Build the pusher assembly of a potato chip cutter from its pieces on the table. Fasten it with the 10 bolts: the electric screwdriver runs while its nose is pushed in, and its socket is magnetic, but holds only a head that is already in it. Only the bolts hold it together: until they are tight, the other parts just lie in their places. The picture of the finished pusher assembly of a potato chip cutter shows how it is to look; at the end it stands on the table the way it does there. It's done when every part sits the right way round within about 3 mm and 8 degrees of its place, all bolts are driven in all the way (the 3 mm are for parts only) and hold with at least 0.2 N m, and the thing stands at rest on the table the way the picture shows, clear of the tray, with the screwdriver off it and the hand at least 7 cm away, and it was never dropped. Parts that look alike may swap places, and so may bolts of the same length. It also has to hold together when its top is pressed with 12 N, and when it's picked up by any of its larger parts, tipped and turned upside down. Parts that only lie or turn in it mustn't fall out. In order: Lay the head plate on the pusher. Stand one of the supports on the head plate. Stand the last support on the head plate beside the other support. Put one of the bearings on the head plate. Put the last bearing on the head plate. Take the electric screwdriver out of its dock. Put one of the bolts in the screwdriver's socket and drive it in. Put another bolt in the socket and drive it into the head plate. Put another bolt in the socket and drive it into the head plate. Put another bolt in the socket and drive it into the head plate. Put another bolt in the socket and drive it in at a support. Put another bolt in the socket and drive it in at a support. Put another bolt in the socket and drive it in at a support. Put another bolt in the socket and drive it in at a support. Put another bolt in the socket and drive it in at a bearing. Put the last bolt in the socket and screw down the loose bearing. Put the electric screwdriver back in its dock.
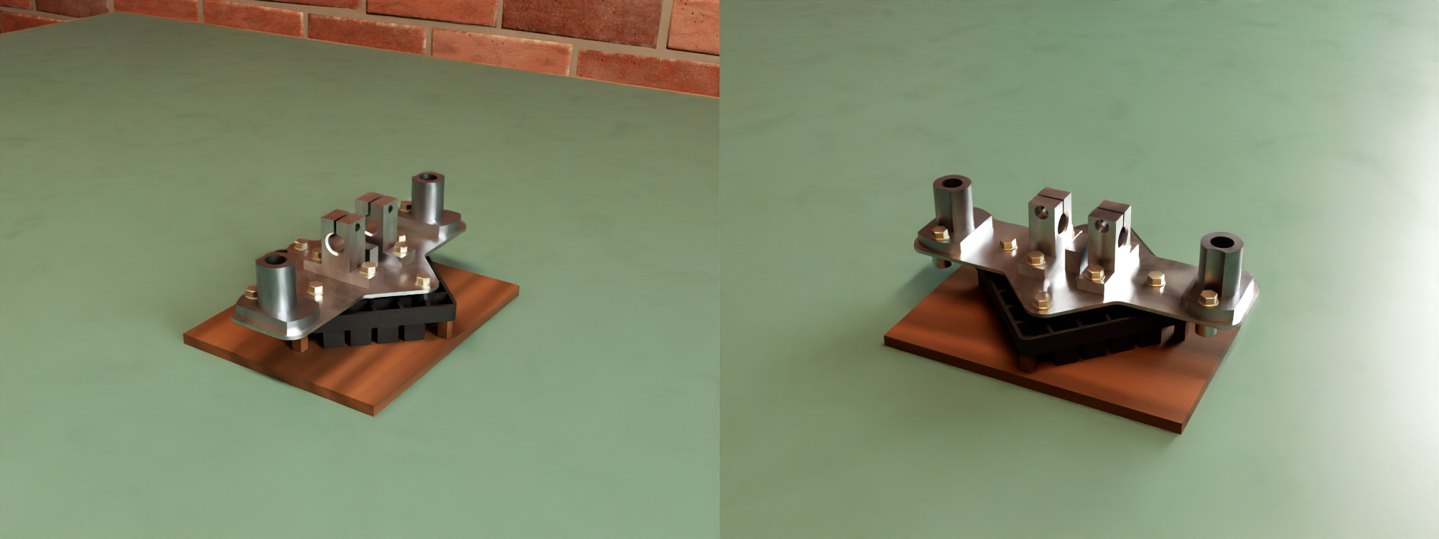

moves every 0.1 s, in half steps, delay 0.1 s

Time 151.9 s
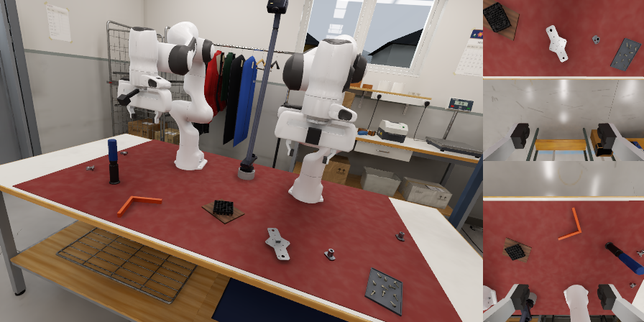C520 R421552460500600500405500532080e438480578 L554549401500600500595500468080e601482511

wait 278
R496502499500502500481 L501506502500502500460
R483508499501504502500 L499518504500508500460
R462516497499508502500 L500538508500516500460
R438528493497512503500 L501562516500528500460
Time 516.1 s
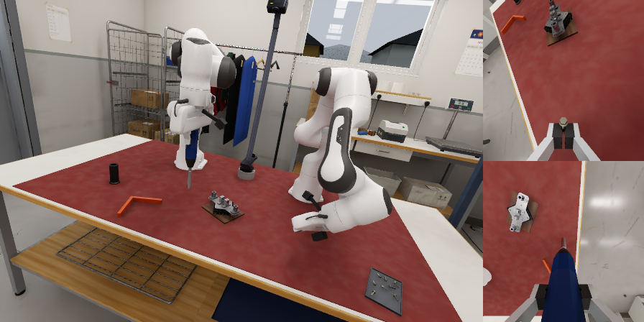C520 R470557431500600500468500405034e446490548 L561617416436566539572536559002e599497481

R576502524 L402492558544482516500
R590504530 L404496557544484516500
R598506536 L406496555544486516500
R603506539 L405498553544488516500
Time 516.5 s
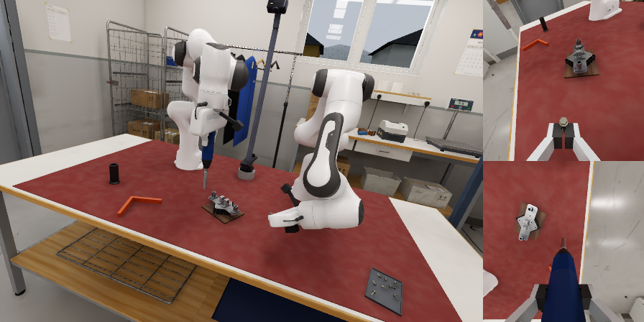C520 R485558436500600500468500405034e449489550 L540615428423544546559522577002e596500479

R597508534 L408496550541490513500
R585514527 L418498549532494511500e472518489
R562518519 L429496544521496508500
R539518512 L442498536512498505500
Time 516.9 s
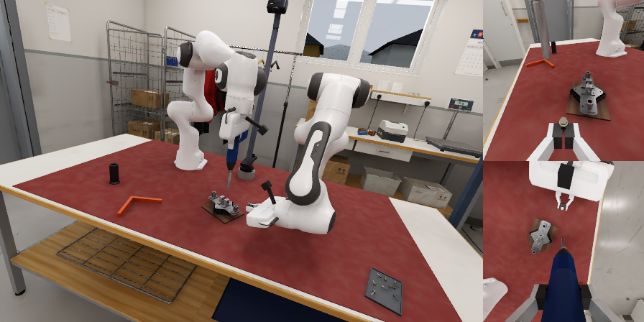C520 R505561444499600500468500405034e454490551 L521614438417522550552504585002e591504475

R518516505 L456498528
R507514502 L470500519
R502508499 L482498511500498500500
hold
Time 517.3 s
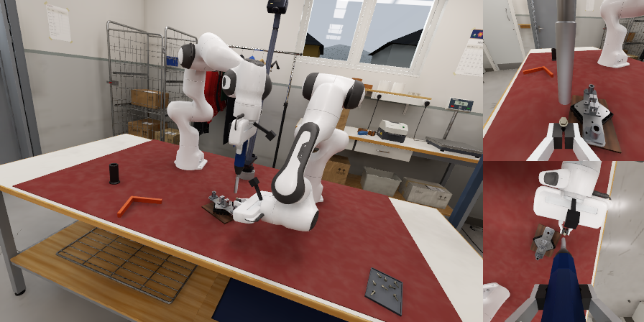C520 R510564446499600500468500405034e455491550 L512614444416518551552500586002e587505476

R500498500
hold
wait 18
R500500500
R501504498
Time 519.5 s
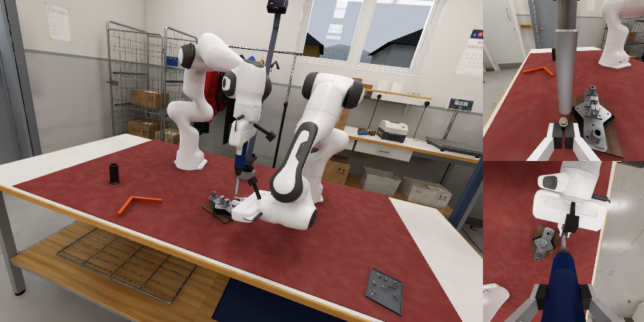C520 R511565445500600500468500405034e455491550 L510614445415518550551500586002e587504476

R501508498
R501510498 L498500501
R501512498
R501512498
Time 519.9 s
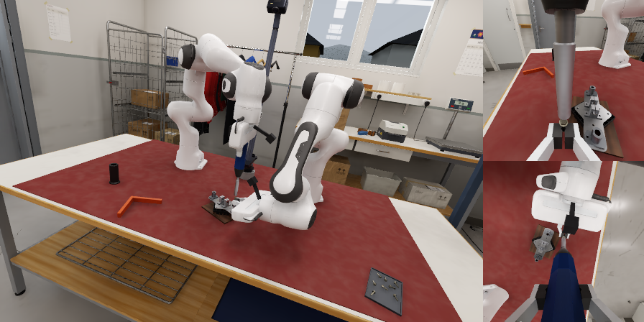C520 R511567445500600500468500405034e455491549 L510614445415518550551500586002e587504476

R499510498
R500508500
R500510500
R500512500 L500496500
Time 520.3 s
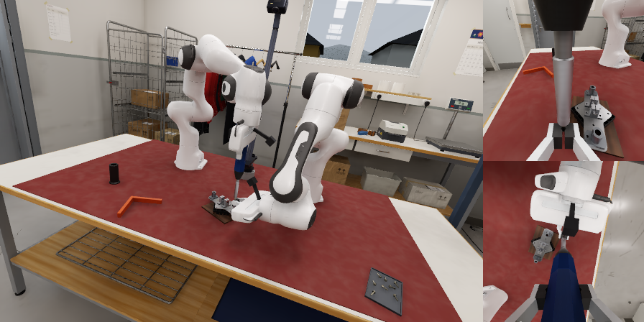C520 R511569445500600500468500405034e456492548 L510614445415518550551500586002e587504476

R500510500
hold
R500504500
R500498500
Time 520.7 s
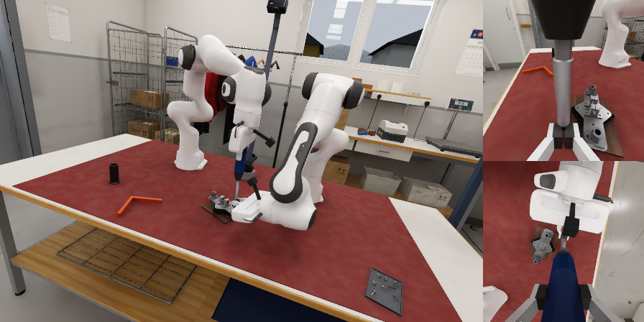C520 R511570445500600500468500405034e456492548 L510614445415518550551500586002e587504476

R500498500
hold
hold
hold
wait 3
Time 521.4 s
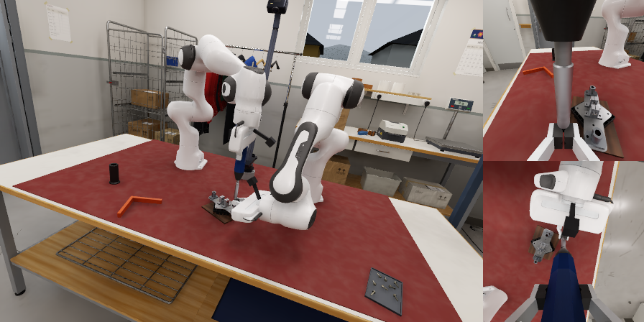C520 R511570445500600500468500405034e456492548 L510614445415518550551500586002e587504476

hold
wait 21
L500500500500500500515
L500500500500500500512
hold
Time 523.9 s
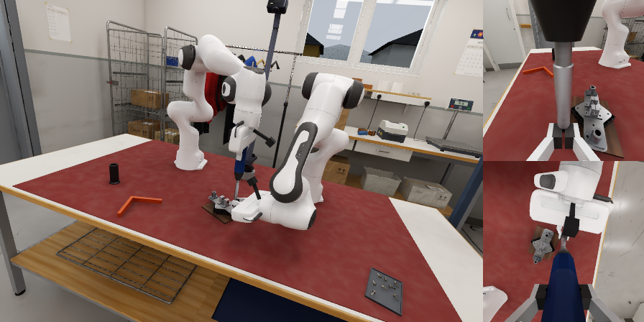C520 R511570445500600500468500405034e456492548 L510614445415518550551500586005e587504476

hold
L500500500
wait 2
R499496502
R495496506 L502502501
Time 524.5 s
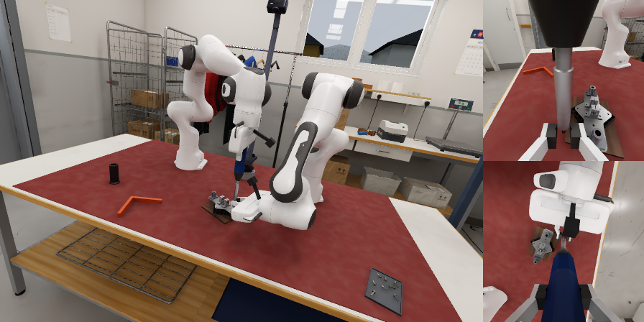C520 R511570445500600500468500405034e456492548 L510614445415518550551500586014e587504476

R487496512499498498500 L510502499
R475500522500496500500 L517502501499498496500
R463504538500490500500 L520504513497492490500
R457510552500484500500 L516506535493486483492
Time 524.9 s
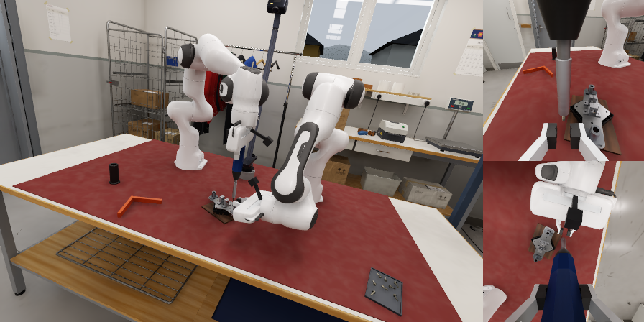C520 R508570447500600500470500405034e454490551 L512614445415519550551500586014e588504477

R450518565500480500500 L510510562491480476500
R452526570502478499500 L499512582488476474500
R459532560502480499500 L491516590488474474500
R473536543502486501500 L485520584489476478500
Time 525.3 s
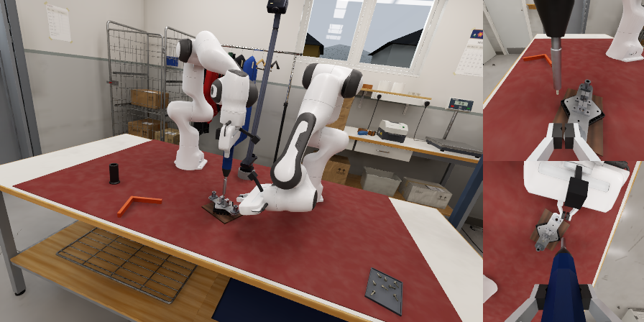C520 R498574460500600499484500401034e449484562 L514616456413534536538498592003e588494488

R485542525501492502500 L471522565493484483500
R493544510 L462524547497490488500
R497542503 L458522529
R500536500 L465520516
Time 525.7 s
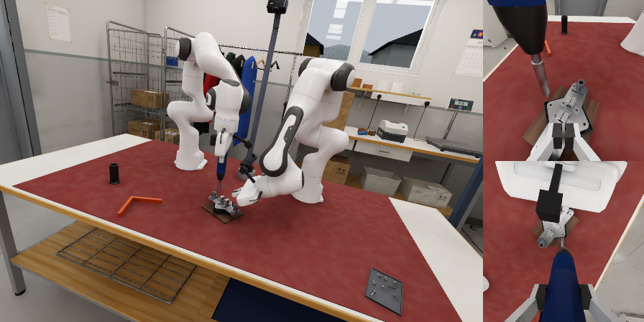C520 R494583466500600500491500400034e448483565 L508621471414546522525499597003e584491497

R500526500 L479514506
R501516502 L490508503
R500506500 L496504501498500501500
hold
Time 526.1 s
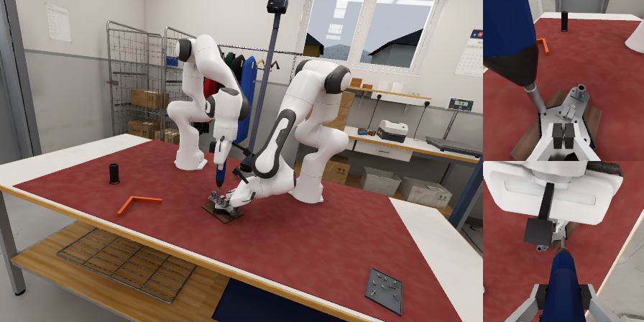C520 R494590466500600500491500400034e449484562 L503624473414547522525499597003e581493495

hold
hold
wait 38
R501500502 L500502500
R501504502 L502504499
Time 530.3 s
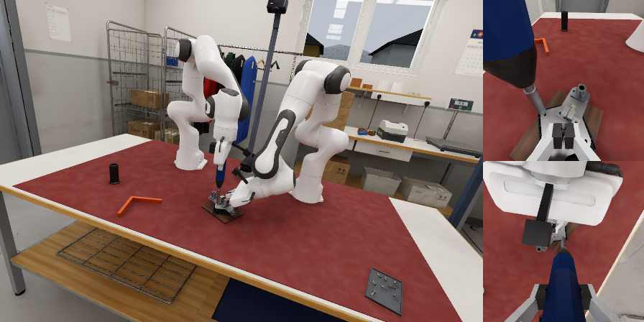C520 R494590466500600500491500400034e449484562 L503624473414547522525500597003e580493495

R500506500 L502506499
R500508500 L502506499
R498506501 L500506500
R498504501 L501506498
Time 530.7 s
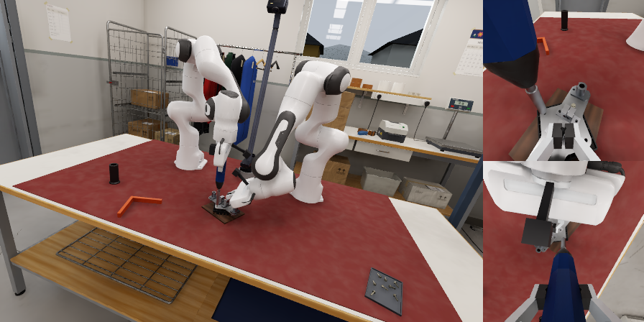C520 R494592467500600500491500400034e449484561 L503625473414547522525500597003e580494494

hold
L502504499
L500504500
hold
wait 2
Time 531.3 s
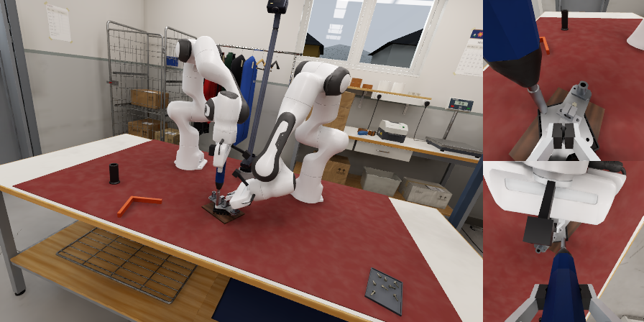C520 R494592467500600500491500400034e449485561 L503626472414547522525500597003e580495493

hold
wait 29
R502500499
R502504499
R502506499
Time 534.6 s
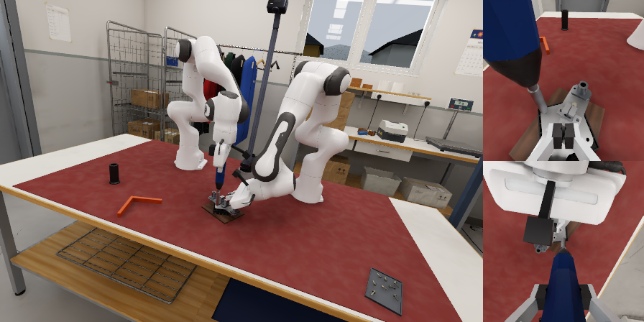C520 R494593466500600500491500400034e449485561 L503626472414547522525500597003e580495493

R500506500
R500508500
R500510500
R500510500
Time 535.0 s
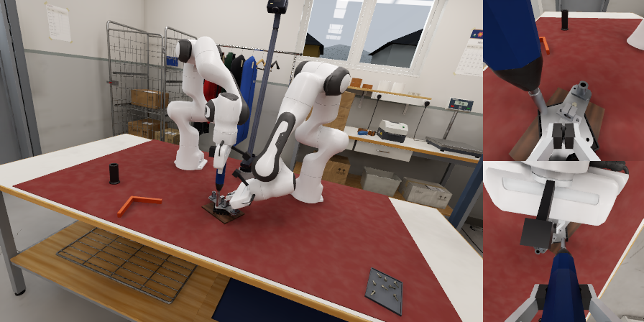C520 R494594466500600500491500400034e450485560 L503626472414547522525500597003e580495493

hold
hold
R501508502
hold
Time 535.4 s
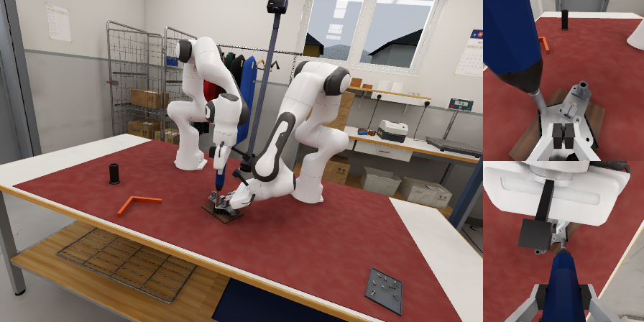C520 R494594466500600500491500400034e450485560 L503626472414547522525500597003e580495493

hold
R498508501
hold
hold
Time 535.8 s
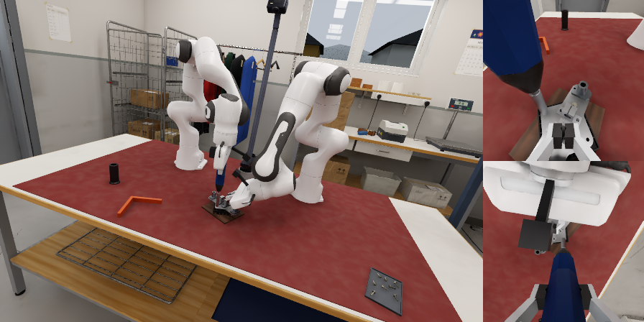C520 R494595466500600500491500400034e450485560 L503626472414547522525500597003e580495493

R500508500
R500510500
hold
hold
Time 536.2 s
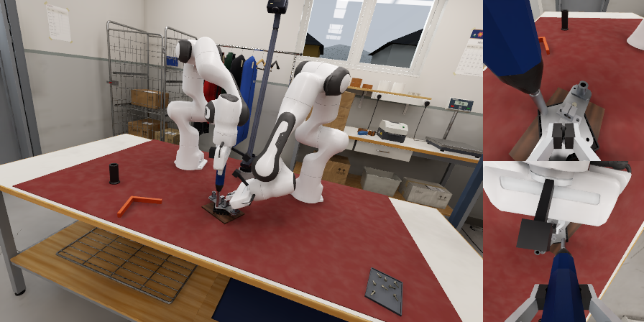C520 R494595466500600500491500400034e450485559 L503626472414547522525500597003e580495493

hold
R498510501
hold
hold
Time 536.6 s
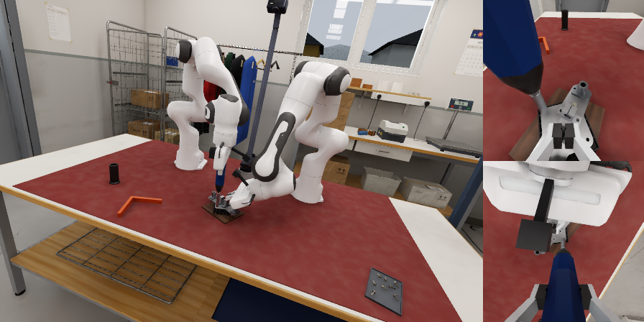C520 R494595466500600500491500400034e450485559 L503626472414547522525500597003e580495493

R501510502
hold
hold
hold
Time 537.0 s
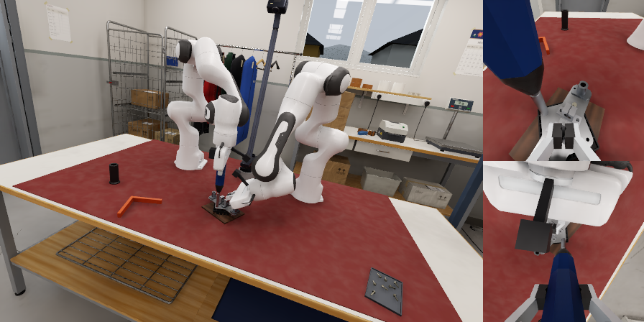C520 R494595466500600500491500400034e450485559 L503626472414547522525500597003e580495493

R498510501
hold
hold
hold
